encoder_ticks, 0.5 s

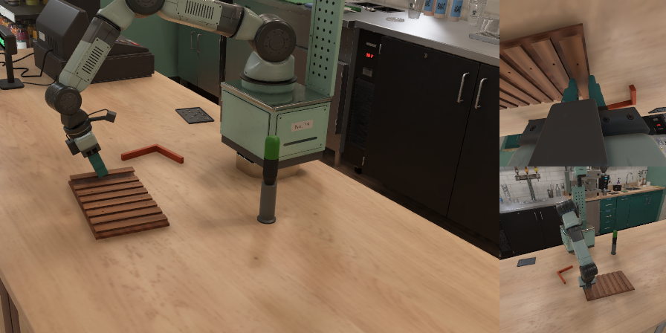R joints 21 68 17 79 -20 59 11, 474 -127 41, -37 5 -93, -15 -99 0, 23. Camera 1018 1282 736, -54 -73 -41, -82 57 6
2292,2820,2243,2942,1819,2718,2173,23

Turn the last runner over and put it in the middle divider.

2290,2834,2239,2937,1817,2708,2173,10
